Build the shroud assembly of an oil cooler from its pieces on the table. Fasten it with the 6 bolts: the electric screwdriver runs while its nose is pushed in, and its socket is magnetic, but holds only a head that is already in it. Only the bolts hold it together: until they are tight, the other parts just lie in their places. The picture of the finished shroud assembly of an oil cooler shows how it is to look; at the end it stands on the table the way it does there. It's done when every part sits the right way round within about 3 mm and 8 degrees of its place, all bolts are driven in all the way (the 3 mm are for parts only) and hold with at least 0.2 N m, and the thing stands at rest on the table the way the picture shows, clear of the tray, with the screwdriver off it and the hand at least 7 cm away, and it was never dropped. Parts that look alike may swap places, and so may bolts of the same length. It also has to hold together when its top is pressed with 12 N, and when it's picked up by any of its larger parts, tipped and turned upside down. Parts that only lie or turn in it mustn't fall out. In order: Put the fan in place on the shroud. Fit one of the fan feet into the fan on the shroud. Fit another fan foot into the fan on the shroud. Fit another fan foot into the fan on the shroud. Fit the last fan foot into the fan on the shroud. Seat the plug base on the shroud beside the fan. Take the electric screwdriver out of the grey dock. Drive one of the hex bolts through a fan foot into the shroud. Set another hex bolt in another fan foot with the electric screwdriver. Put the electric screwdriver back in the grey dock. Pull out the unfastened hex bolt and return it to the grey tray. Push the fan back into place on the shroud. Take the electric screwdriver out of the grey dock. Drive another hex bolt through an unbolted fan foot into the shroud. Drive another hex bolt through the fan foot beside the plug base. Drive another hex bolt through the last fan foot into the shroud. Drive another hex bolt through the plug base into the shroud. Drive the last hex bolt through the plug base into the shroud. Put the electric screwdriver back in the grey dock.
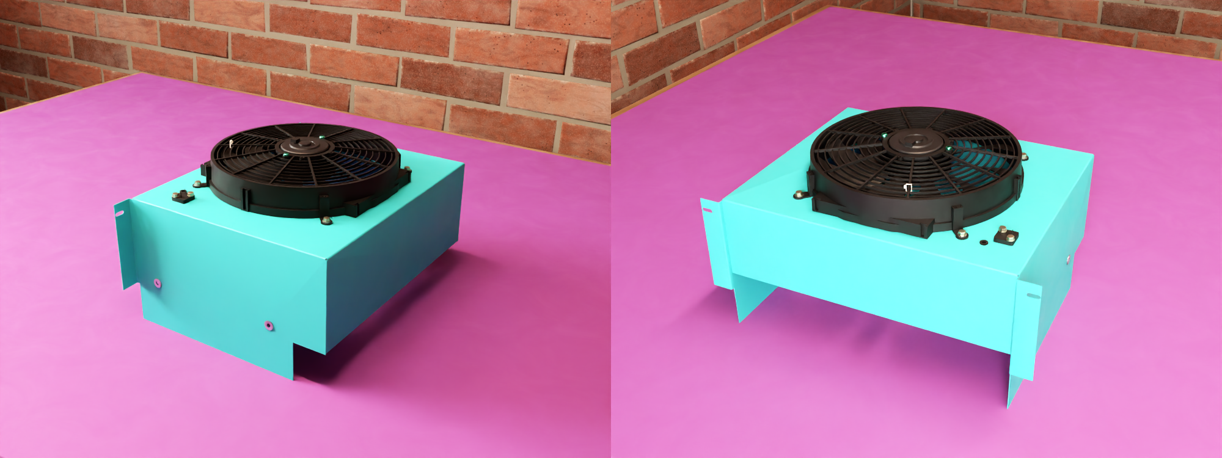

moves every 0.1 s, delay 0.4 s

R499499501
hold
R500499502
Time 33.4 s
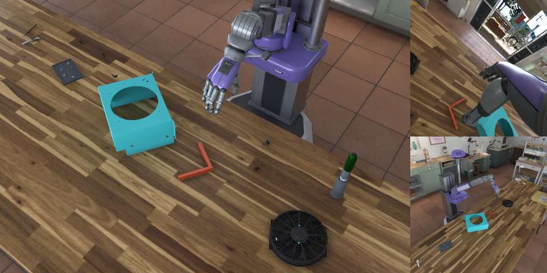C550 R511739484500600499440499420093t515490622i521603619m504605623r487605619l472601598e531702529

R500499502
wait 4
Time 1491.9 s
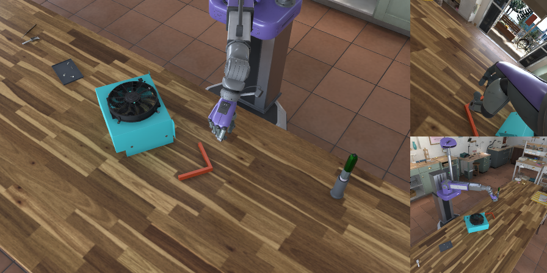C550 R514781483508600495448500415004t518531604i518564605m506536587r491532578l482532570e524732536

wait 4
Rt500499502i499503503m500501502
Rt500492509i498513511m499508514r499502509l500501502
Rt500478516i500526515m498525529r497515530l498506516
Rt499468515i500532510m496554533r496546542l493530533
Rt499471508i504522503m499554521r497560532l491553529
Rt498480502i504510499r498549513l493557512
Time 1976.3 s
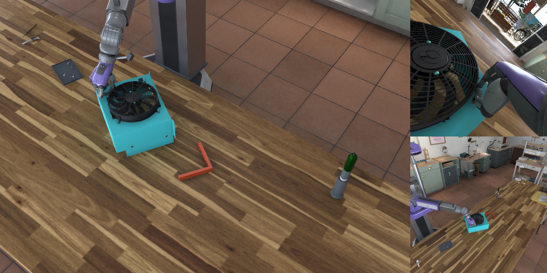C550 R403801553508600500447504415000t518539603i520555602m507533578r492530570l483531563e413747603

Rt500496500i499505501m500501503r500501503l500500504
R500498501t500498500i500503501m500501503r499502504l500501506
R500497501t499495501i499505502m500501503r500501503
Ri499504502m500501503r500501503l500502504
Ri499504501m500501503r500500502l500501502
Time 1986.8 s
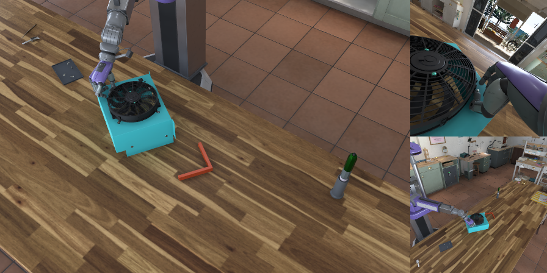C550 R402801551511597476447486417006t517530604i518566605m507536587r492531578l482532571e412753613

hold
hold
hold
hold
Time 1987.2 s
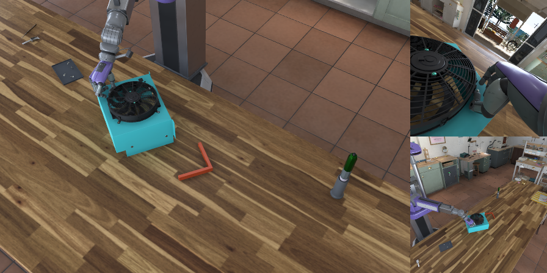C550 R402801551511597476447486417006t517530604i518566605m507536587r492531578l482532571e412753613

hold
hold
hold
hold
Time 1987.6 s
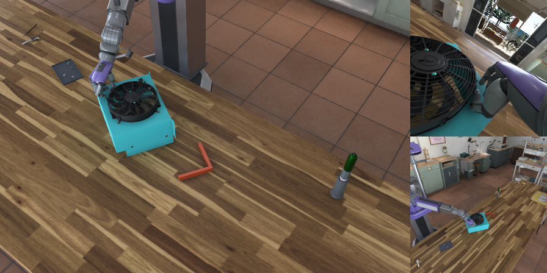C550 R402801551511597476447486417006t517530604i518566605m507536587r492531578l482532571e412753613

hold
hold
hold
hold
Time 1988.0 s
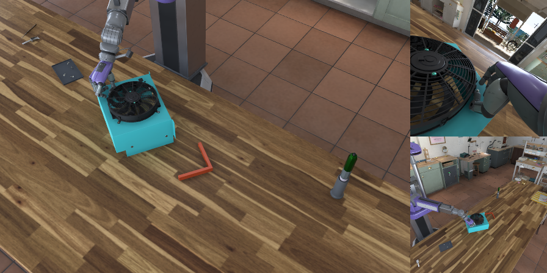C550 R402801551511597476447486417006t517530604i518566605m507536587r492531578l482532571e412753613

hold
hold
hold
hold
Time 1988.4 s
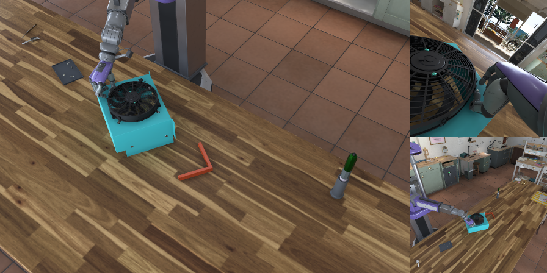C550 R402801551511597476447486417006t517530604i518566605m507536587r492531578l482532571e412753613

hold
hold
hold
hold
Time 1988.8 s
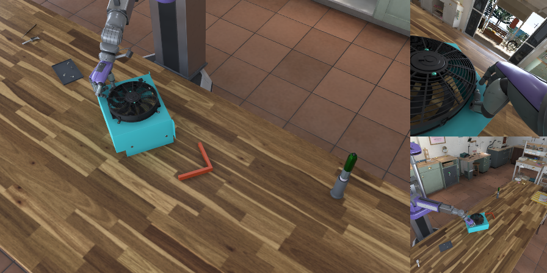C550 R402801551511597476447486417006t517530604i518566605m507536587r492531578l482532571e412753613

hold
hold
hold
hold
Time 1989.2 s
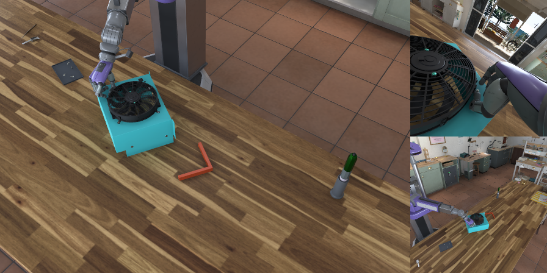C550 R402801551511597476447486417006t517530604i518566605m507536587r492531578l482532571e412753613

hold
hold
hold
hold
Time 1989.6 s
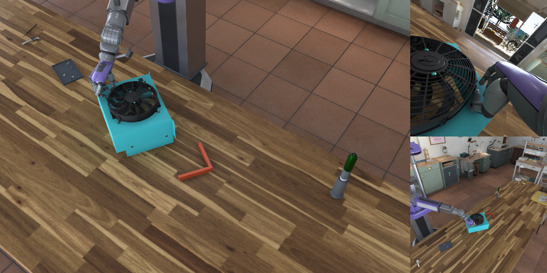C550 R402801551511597476447486417006t517530604i518566605m507536587r492531578l482532571e412753613

hold
hold
hold
hold
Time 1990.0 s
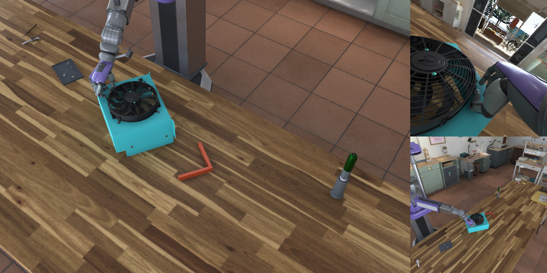C550 R402801551511597476447486417006t517530604i518566605m507536587r492531578l482532571e412753613

hold
hold
hold
hold
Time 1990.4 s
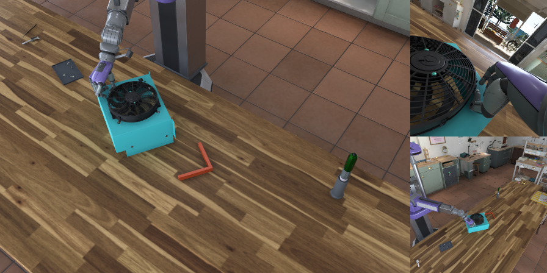C550 R402801551511597476447486417006t517530604i518566605m507536587r492531578l482532571e412753613

hold
hold
hold
hold
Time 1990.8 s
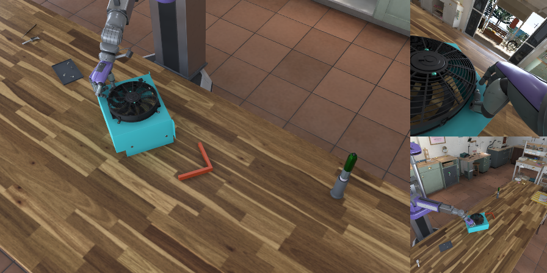C550 R402801551511597476447486417006t517530604i518566605m507536587r492531578l482532571e412753613

hold
hold
R499499500
R499499499
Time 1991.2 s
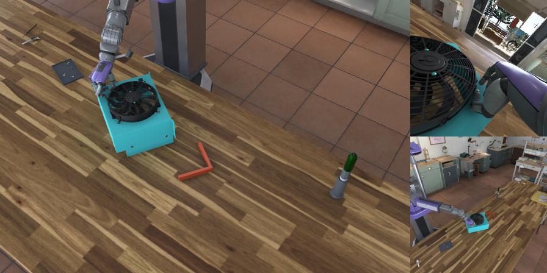C550 R402801551511597476447486417006t517530604i518566605m507536587r492531578l482532571e412753613

R499499499
hold
R499498500
hold
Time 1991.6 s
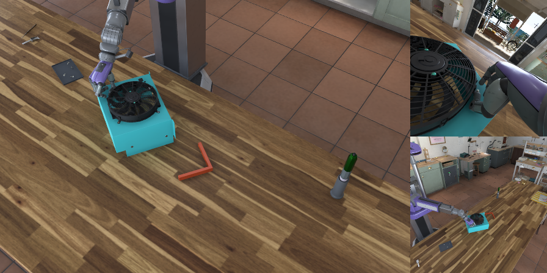C550 R402801551511597476447486417006t517530604i518566605m507536587r492531578l482532571e411753612

hold
hold
hold
hold
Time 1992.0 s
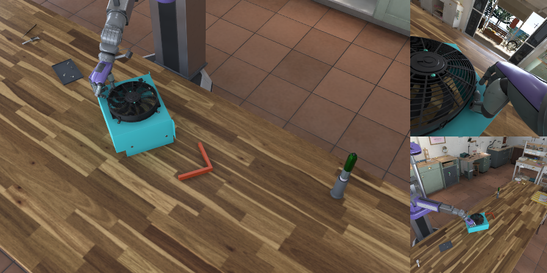C550 R402800550511597476447486417006t517530604i518566605m507536587r492531578l482532571e411753612

hold
hold
hold
hold
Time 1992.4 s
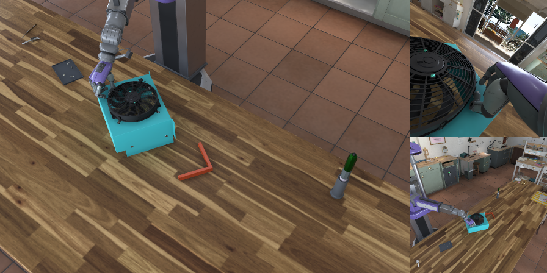C550 R402800550511597476447485417006t517530604i518566605m507536587r492531578l482532571e411753612

Rt500501499
R499498501
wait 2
R500499501
hold
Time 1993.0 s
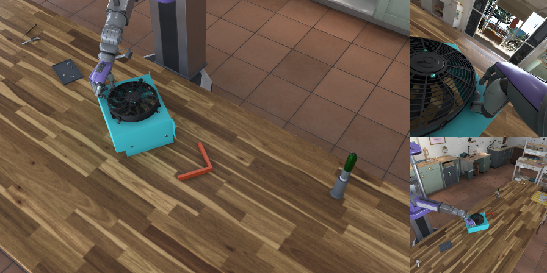C550 R402800550511597476447485417006t517530604i518566605m507536587r492531578l482532571e411753612

hold
hold
R499498501
Rt500500501
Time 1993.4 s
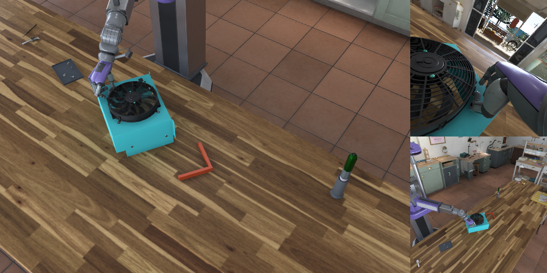C550 R402800551511597476447485417006t517530604i518566605m507536587r492531578l482532571e411753612

hold
hold
R500499501
hold
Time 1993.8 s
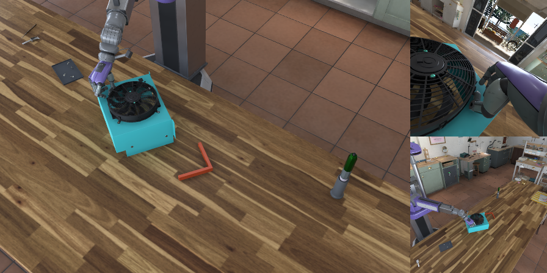C550 R402800551511597476447486417006t517530604i518566605m507536587r492531578l482532571e411753612

hold
hold
R500498501t501501499
hold
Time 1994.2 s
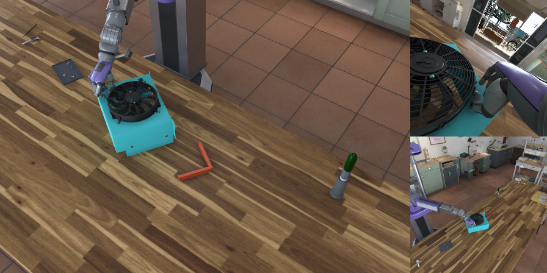C550 R402800551511597476447485417006t517530604i518566605m507536587r492531578l482532571e411753612

Rt500500499
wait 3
R499498501t499501500
hold
R499498501
hold
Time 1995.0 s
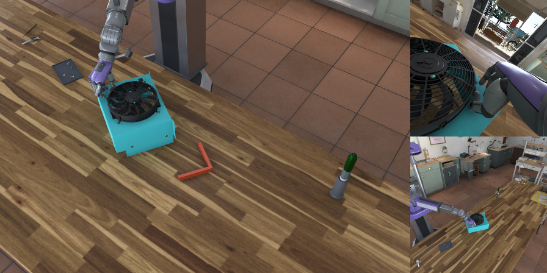C550 R402800551511597476447485417007t518530604i518566605m507536587r492531578l482532571e411753612

hold
hold
Rt501500500
hold
hold
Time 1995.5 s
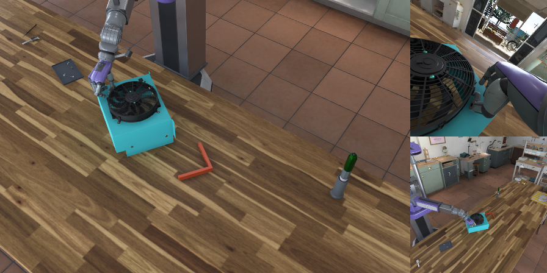C550 R402800551511597476447486417006t517530604i518566605m507536587r492531578l482532571e411752612

hold
hold
hold
hold
